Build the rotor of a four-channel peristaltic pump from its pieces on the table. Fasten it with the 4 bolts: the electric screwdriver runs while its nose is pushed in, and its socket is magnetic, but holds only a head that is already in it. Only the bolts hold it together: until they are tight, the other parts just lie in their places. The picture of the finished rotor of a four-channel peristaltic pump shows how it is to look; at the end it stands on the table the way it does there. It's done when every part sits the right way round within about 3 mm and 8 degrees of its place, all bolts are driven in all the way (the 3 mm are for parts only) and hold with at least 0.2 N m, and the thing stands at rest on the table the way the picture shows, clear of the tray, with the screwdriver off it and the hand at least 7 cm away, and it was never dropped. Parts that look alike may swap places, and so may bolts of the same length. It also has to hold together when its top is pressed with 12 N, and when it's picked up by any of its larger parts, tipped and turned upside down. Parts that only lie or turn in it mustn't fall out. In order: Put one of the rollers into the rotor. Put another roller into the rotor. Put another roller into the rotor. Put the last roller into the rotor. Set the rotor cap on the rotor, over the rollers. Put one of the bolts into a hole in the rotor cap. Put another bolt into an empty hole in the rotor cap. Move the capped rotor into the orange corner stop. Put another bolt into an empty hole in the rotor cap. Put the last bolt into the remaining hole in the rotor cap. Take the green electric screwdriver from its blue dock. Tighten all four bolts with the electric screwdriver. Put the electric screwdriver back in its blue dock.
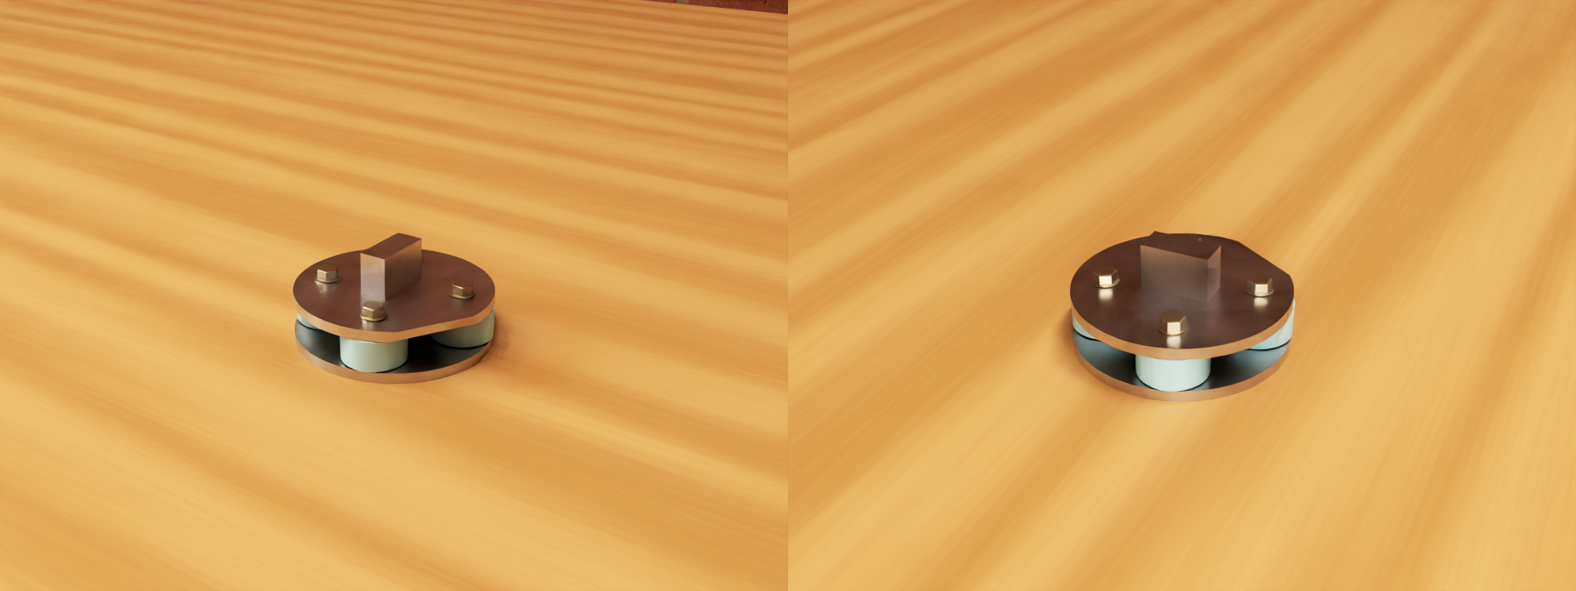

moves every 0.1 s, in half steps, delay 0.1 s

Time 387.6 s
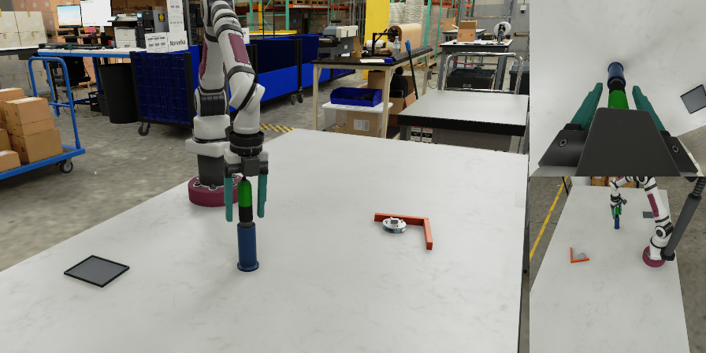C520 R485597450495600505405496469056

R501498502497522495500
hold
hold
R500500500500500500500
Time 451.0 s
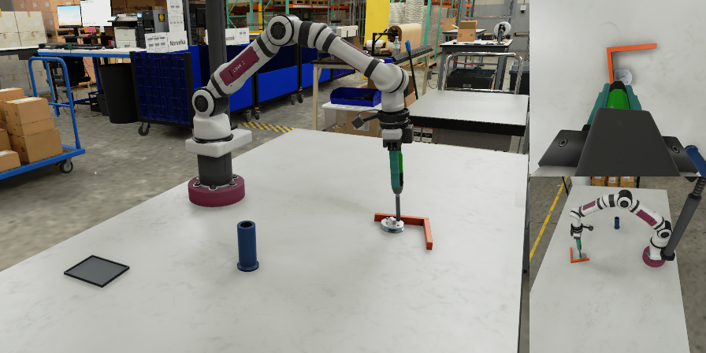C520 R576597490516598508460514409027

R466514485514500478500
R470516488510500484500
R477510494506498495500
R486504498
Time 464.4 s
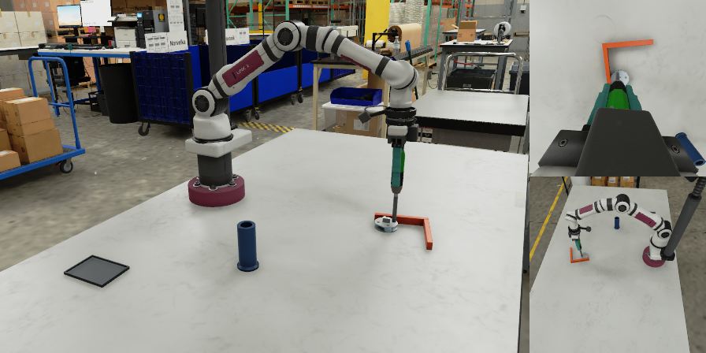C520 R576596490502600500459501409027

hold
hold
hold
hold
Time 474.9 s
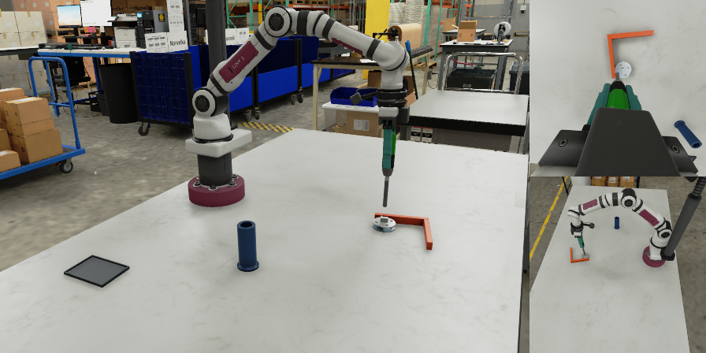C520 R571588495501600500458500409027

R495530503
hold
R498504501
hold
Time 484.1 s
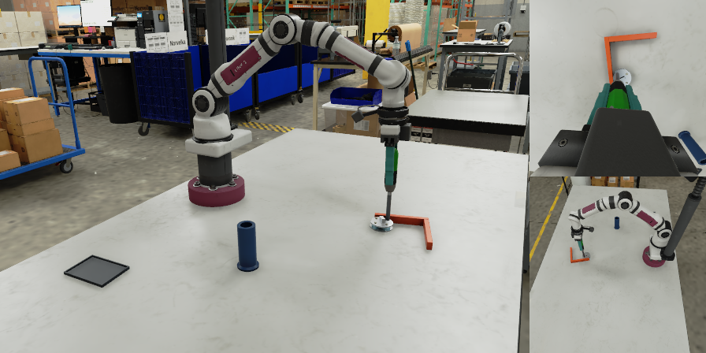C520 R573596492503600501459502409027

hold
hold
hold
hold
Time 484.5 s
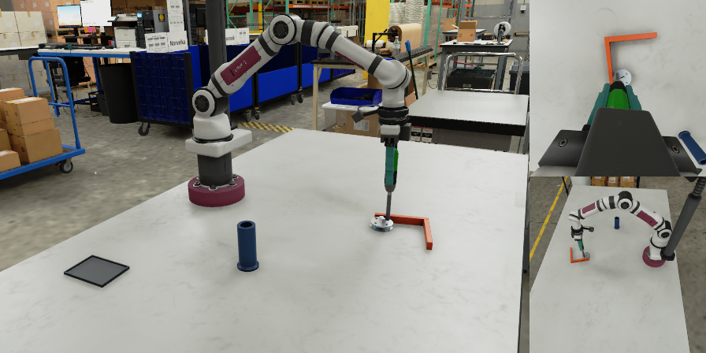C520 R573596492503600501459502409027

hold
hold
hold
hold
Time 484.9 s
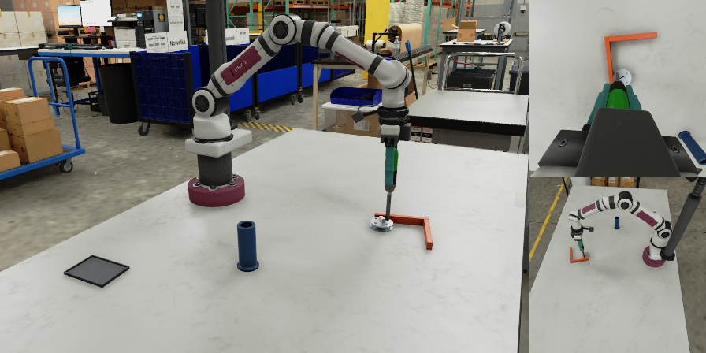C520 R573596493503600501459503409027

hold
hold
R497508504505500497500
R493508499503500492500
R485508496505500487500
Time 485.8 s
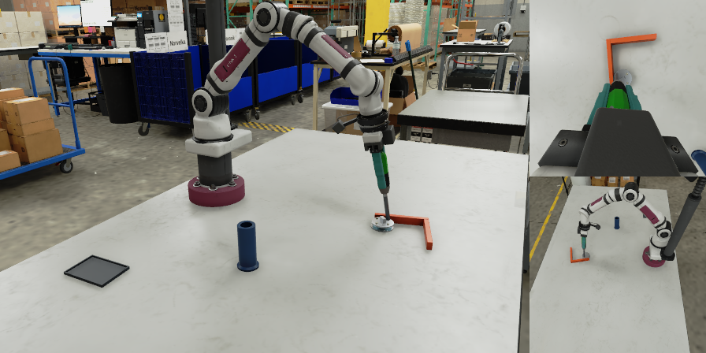C520 R568597490526596510462520410027

R467516487513500480500
R473514491507500492500
R484508499501500502500
R490502503
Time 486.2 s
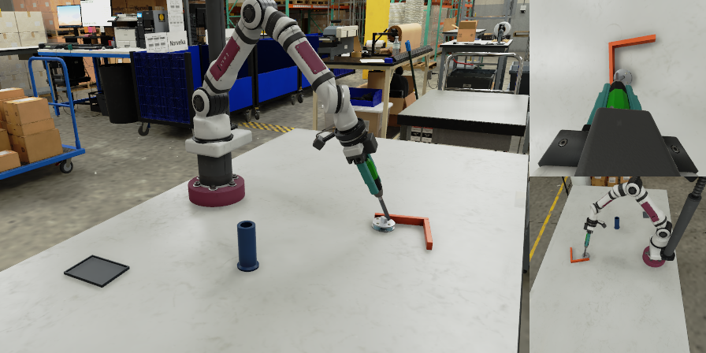C520 R563599488542589519466535413027

R496494506
R499488507
R505480506498500505500
R507478505498500505500
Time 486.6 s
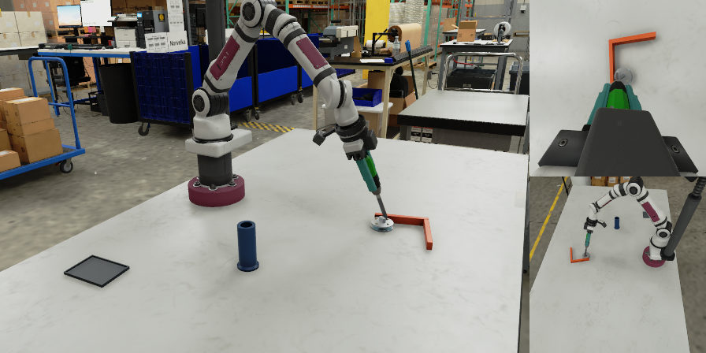C520 R563597489539590518465532412027

R504480503
R500484500
hold
hold
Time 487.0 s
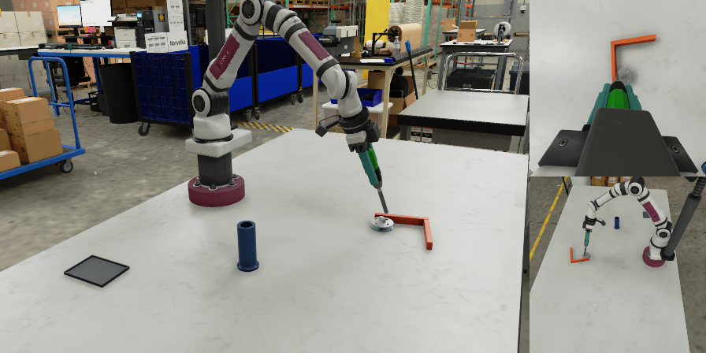C520 R564593489537591517464531412027

hold
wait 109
R500488500
R497466499
R485450492499502503500
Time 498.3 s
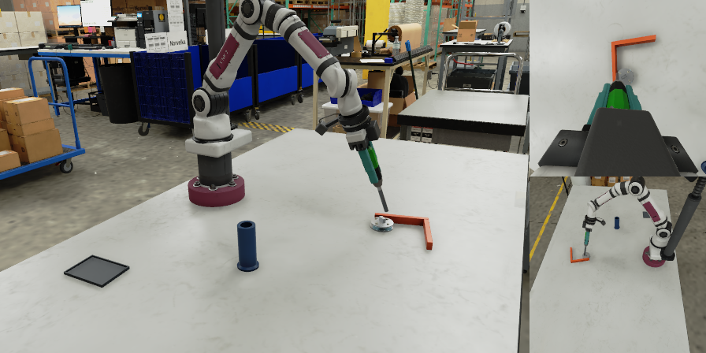C520 R564591490537591517464531412027

R460446477498506505500
R437452466500508509500
R423460462501510511500
R417470458499510512500
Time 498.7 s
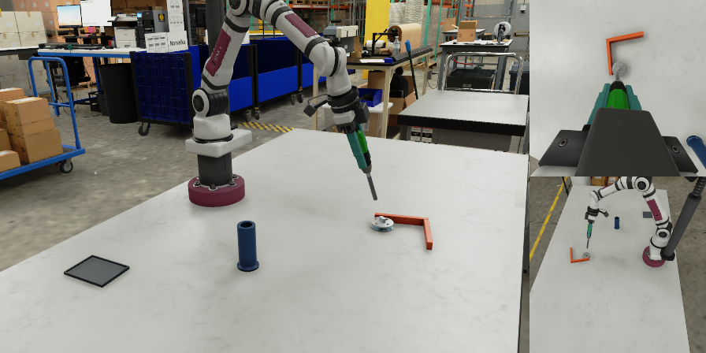C520 R553580484534593515459529413027

R416476456498512514500
R418478456497514517500
R419480457497514517500
R419480457496514515500
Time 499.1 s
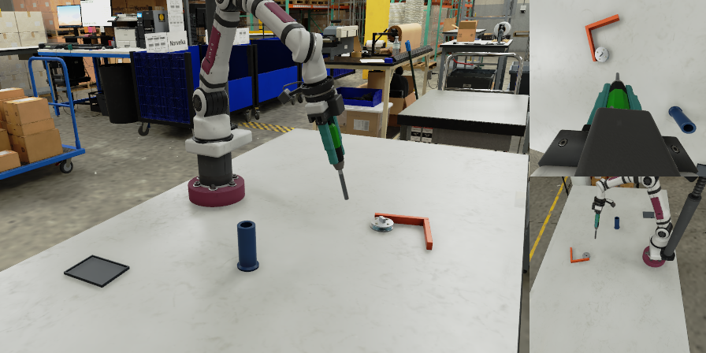C520 R535575475526596511449523417026

R417480458496516515500
R417480458496516515500
R418482456496516515500
R418482456495514516500
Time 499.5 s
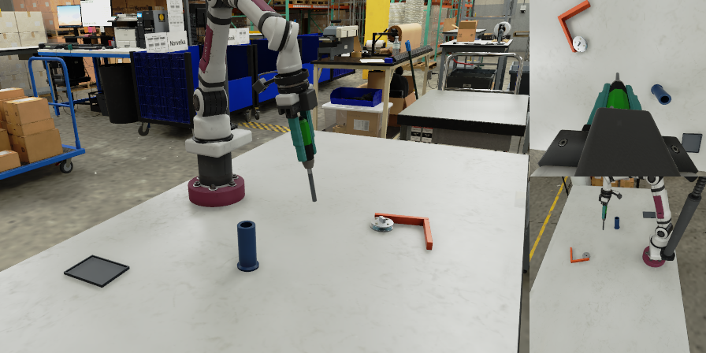C520 R517571466517598506437516424027

R419480457495514516500
R421482456495514513500
R421484456495514513500
R421490456495512512500
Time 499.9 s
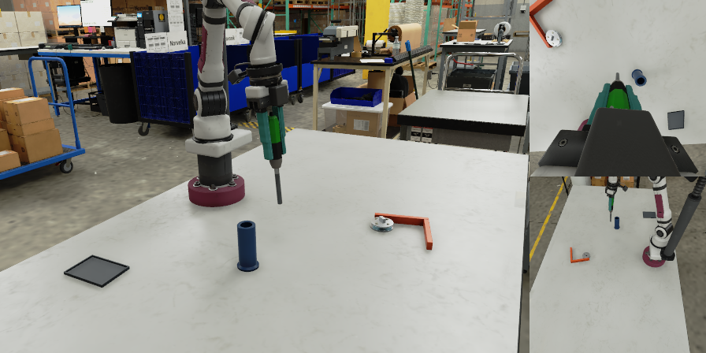C520 R500567457508600501429507430027

R426500458495510509500
R442514468497506508500
R470530484498504505500
R490536494
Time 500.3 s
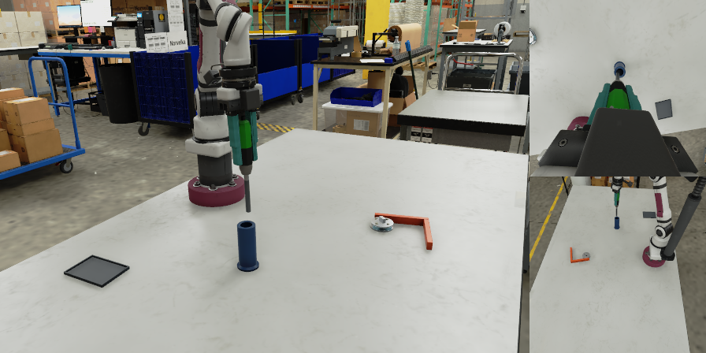C520 R486568450502600499424501435027

R499534498
R500532500
R500534500
R500538500
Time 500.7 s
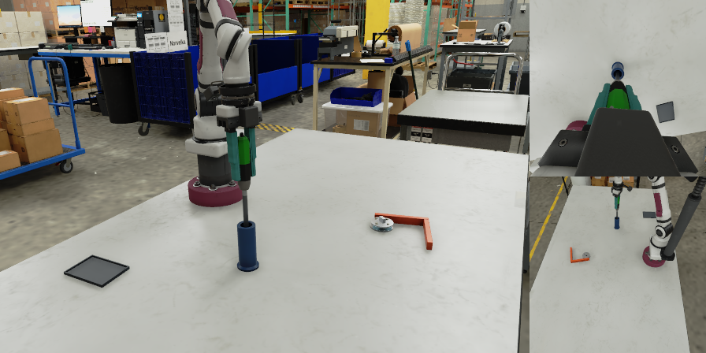C520 R485576449502600499424500435027

R500550500
R500556500
R498558501
R498554501
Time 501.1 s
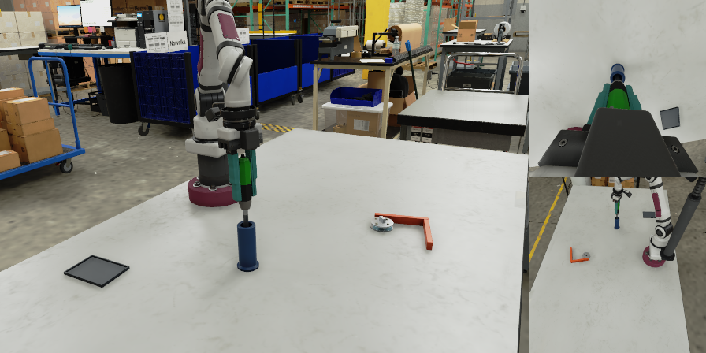C520 R485588449502600499424501435027

R500544500
R500532500498500501500
R500522500
R501512502
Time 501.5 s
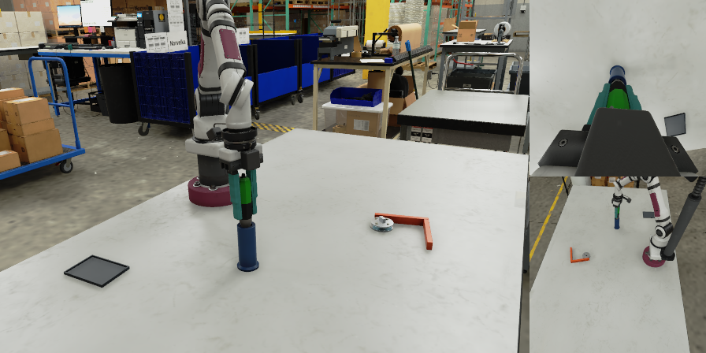C520 R485597449501600498424500435027

hold
hold
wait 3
R498502501502500499523
hold
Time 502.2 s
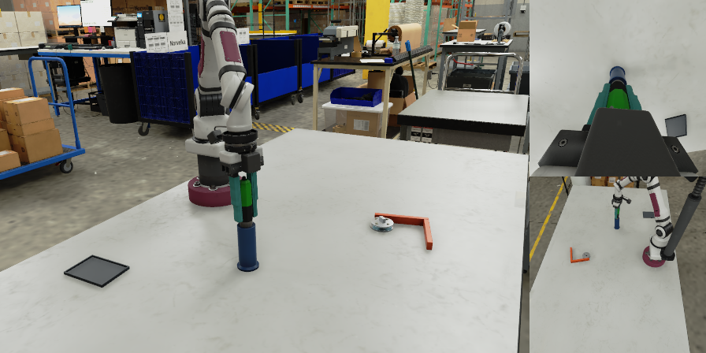C520 R486598449502600498424500435027

hold
hold
hold
hold
R500494500
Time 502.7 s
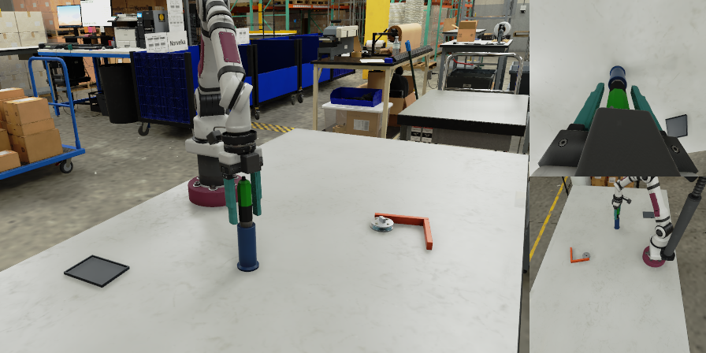C520 R485598449502600498424501435050

R500474500
R500452500
R500430500
R499420498
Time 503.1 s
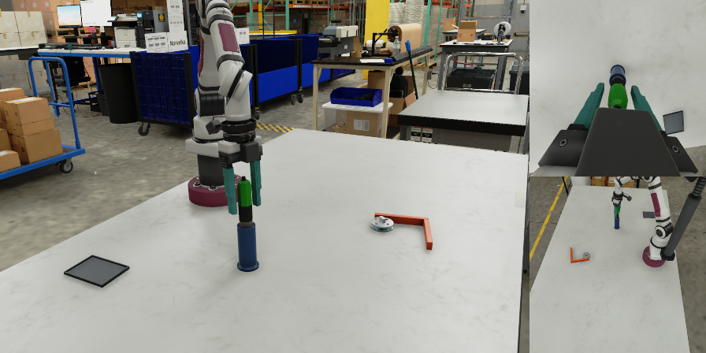C520 R485591449502600498424500435050

R498424501
R498432501501500502500
R500448500
R502466499
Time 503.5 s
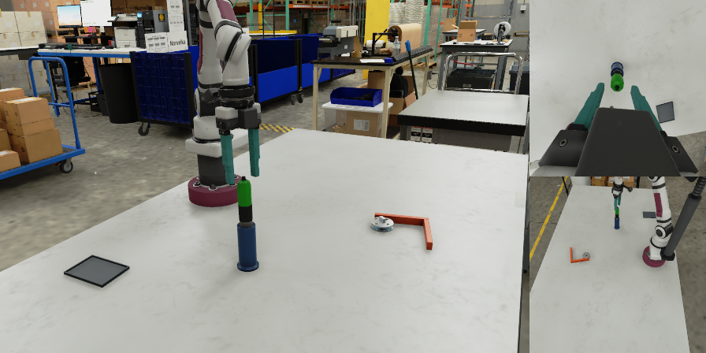C520 R485575449502600498424500436050

R502484499
hold
hold
hold
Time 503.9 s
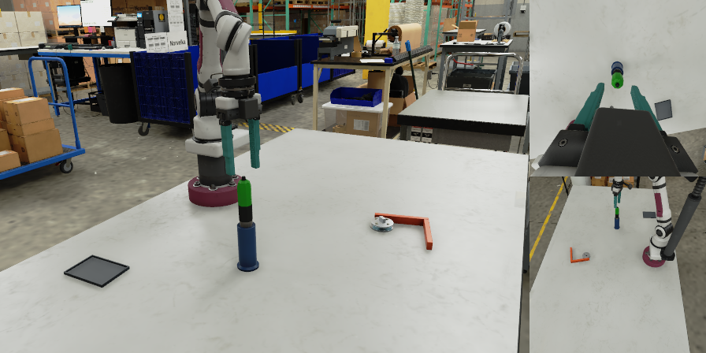C520 R485571449501600498424500435050

hold
hold
hold
hold
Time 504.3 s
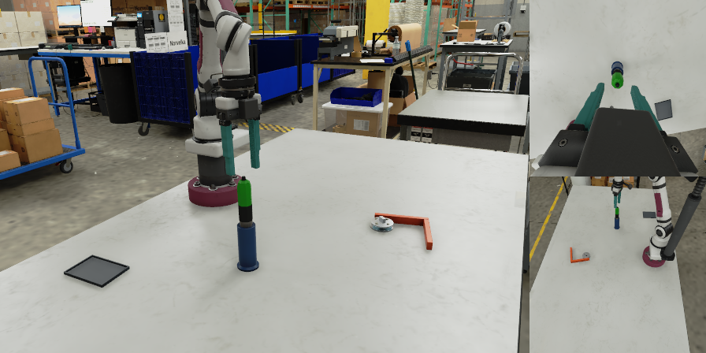C520 R485572449501600498424500435050

hold
hold
hold
hold
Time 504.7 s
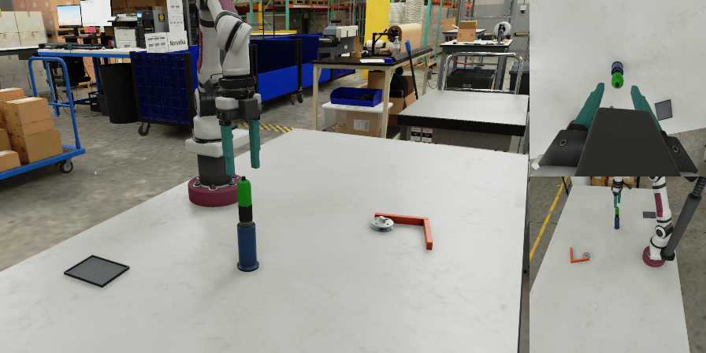C520 R485572449501600498424500435050

done
